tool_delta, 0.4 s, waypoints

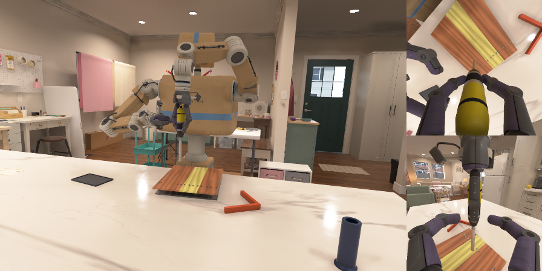R -114 110 995, 65 0 -76, -76 1 -65, 46, tips 0 -32 130, 0 31 130. L -84 127 961, -2 100 0, 65 2 -76, 25, tips 0 21 146, 0 -21 146. Base. Camera 378, 1 16 99, 100 -4 0

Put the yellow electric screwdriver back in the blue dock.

R500499551500500500501t500500500i500500500 L500500499500500500485t500476489i500532485
